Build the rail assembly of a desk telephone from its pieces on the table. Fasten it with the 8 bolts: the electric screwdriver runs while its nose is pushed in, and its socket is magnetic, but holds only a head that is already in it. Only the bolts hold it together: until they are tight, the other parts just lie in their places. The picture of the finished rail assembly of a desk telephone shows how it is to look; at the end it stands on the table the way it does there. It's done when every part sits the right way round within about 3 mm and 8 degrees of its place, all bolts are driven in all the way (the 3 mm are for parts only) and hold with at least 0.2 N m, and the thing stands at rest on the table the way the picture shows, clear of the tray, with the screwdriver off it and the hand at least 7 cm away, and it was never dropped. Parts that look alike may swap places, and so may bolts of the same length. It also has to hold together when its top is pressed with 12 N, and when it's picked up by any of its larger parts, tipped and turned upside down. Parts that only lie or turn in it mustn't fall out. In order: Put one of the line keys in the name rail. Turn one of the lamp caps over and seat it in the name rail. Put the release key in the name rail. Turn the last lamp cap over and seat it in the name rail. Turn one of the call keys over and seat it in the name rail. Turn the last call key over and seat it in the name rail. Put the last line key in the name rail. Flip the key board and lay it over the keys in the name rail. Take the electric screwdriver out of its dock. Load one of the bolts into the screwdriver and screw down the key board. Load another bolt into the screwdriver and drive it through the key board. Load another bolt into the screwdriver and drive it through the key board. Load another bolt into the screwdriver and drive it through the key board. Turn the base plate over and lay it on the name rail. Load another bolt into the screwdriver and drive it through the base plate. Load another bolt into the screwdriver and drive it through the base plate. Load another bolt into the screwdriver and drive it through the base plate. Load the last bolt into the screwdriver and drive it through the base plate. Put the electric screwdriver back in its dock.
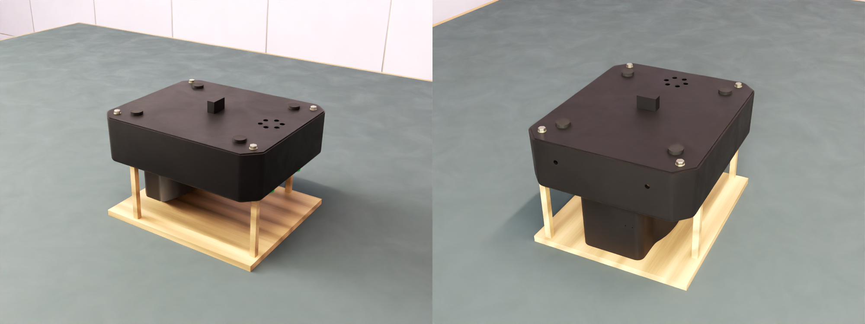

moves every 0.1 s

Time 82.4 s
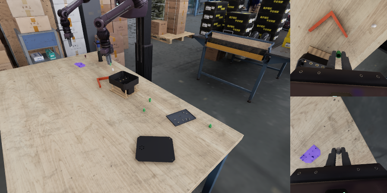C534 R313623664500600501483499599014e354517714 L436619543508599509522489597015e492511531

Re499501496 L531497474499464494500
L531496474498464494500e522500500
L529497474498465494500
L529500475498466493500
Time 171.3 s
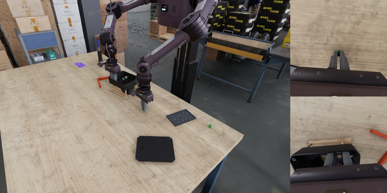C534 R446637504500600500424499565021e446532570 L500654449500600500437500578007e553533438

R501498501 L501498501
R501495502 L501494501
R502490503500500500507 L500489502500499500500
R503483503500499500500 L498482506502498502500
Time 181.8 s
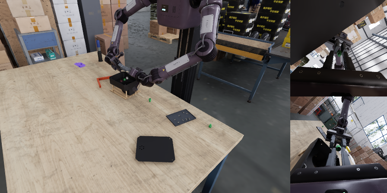C534 R467615512563500422461414468013e453546609 L470615512438501578440436452027e575562451

hold
R503499499 L501498499
R502499501 L503498497
R500498503499500500500 L506499494
R499494504 L510500490499500499500
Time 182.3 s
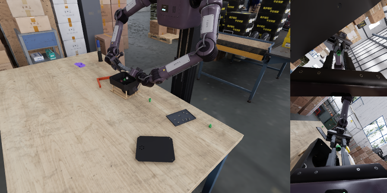C534 R467615513563500422461414468013e454546609 L471614510437501578440436452027e576561450

R497489505500500502500 L514500487498500498500
R497487504500500507500 L522503481495500496500e514485484
R497489502500499514500e487475502 L531506476493500493500
R497494500499498522500 L538509470491500490500
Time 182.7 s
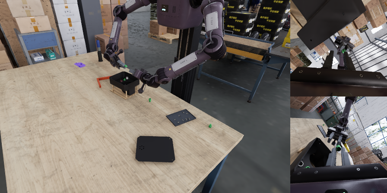C534 R465610514563507423471410469013e450538612 L480616502438511577435437457027e584555443

R496499498499496530500 L542511468489500489500
R496504498500494535500 L543510467488500489500
R495507498501492537500 L544510467488500488500
R494508499501489536500e492475495 L542509468489500489500
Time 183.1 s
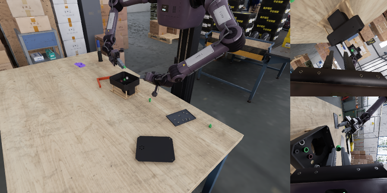C534 R463612513558537427521407470013e444523610 L499621487441535573425443467027e597542436

R494507499501487534500e496485498 L540509470489500489500
R494507499502485533500e496487494 L539509470489499489500
R493507499504482534500e495487489 L541510468488499488500
R493507499505479533500 L544511467488499488500
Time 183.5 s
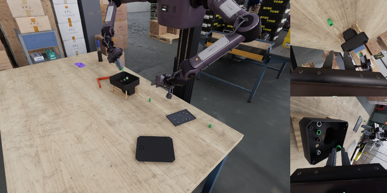C534 R460616513546567441571433479013e442516608 L517625473449557564416452475027e608530433

R492506499506477532500e493489479 L544509467488499489500
R492505500508476530500 L543508469489500489500e517481501
R493504501509475527500e494486467 L542507469489499489500
R492504501510473526500 L542507468488499489500
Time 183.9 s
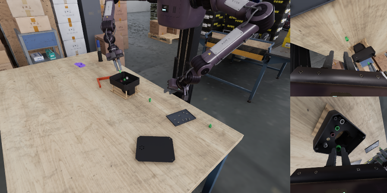C534 R456618512527589464596473507013e440510597 L536629458459575551409463481027e616521434

R491505502512472524500e497493458 L543509468488499488500
R491503501513473521500 L543509466487499489500
R493503501515473518500e503500456 L543509466487498489500
R492503502516472517500 L542509467488498489500e509493504
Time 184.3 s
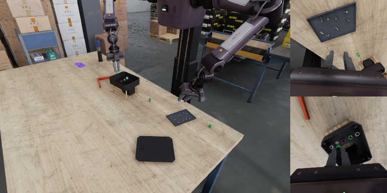C534 R452620512505599490589500545013e439507579 L555634443473590535404476485027e623516437

R492504503517473515500e510503451 L541507469488499489500
R492508500515478511500e511511459 L542507468487499489500e505492503
R495516502512484507500 L543508468487498489500
R496519502507490505500e509517479 L541507468488498490500
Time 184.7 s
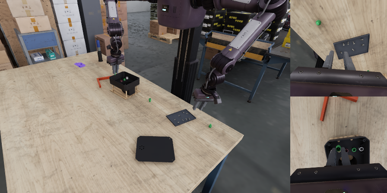C534 R448624512487599511568500573013e444509561 L574637428488598516402490486027e627512439

R498522505503495502500e505523492 L540508470488498490500
R498519504 L533508476490499492500
R497514504500500500500 L524509483493499494500
R498509504 L514510490496499497500
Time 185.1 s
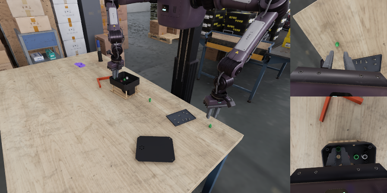C534 R447632514485598514565499576013e445517559 L589641417500600502401500484027e628512439

R499505503 L506510497498500499500
L502507500
L500504502
L500501502
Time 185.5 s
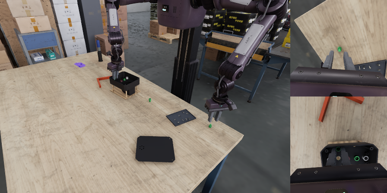C534 R447634514485598514565499576013e445517559 L591645416501600501401501484027e626513438

hold
hold
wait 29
R500502502500501501500
R501504502501503502500
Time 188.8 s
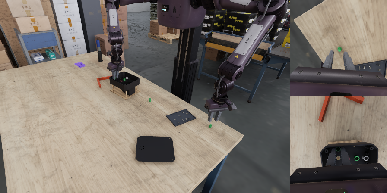C534 R447634514485598514565499576013e446518559 L591645416501600501401501484027e626513438

R501505502
R500504501
R499502501
R500502502
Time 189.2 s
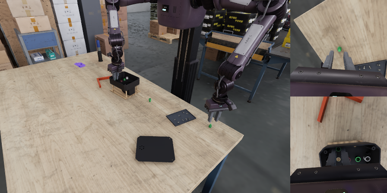C534 R447636514484598515567499575013e446519558 L591645416501600501401501484027e626513438

hold
R500502502
hold
R501502501
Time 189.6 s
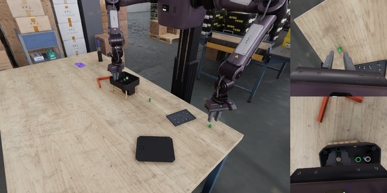C534 R447636514484597515567500575013e447519558 L591645416501600501401501484027e626513438

hold
R502502500499500499500
R502502500498500498500
R501502500496500496500
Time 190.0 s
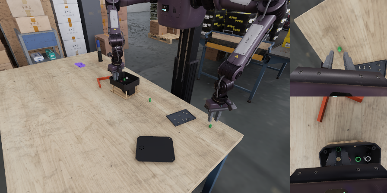C534 R447636514484598515567500575013e446519558 L591645416501600501401501484027e626514438

R501502501495500494500
R500502502494500494500
R499503502494500494500
R499503502494500493500
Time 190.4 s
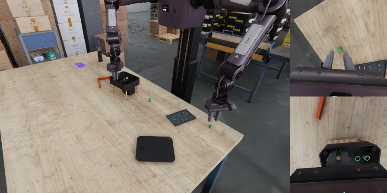C534 R447636514493599507567500575013e444518565 L591645416500600501401501484027e626513438

R500500501502500502500
hold
hold
hold
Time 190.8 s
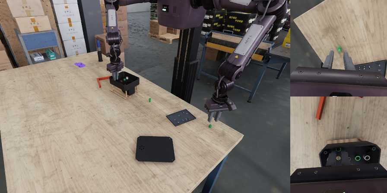C534 R447636514491599509567499574013e444519563 L591646416501600501401501484027e626514438

hold
hold
hold
hold
